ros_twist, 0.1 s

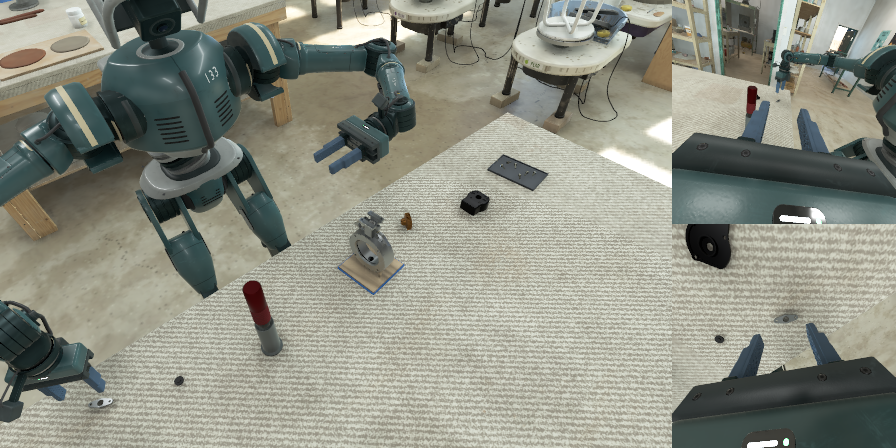R 414 -459 95, -1 0 -100, -47 -88 1, 60. L 430 132 317, -1 -100 -9, -100 1 0, 40. Base. Camera 972 -251 836, -56 40 -73, 63 77 -5

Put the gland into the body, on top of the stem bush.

right_twist: {linear: {x: -0.004, y: -0.002, z: -0.035}, angular: {x: 0.00, y: 0.00, z: 0.00}}
right_gripper: {position: 0.060}
left_twist: {linear: {x: 0.000, y: 0.000, z: 0.000}, angular: {x: 0.00, y: 0.00, z: 0.00}}
left_gripper: {position: 0.040}
cmd_vel: {linear: {x: 0.000, y: 0.000}, angular: {z: 0.00}}
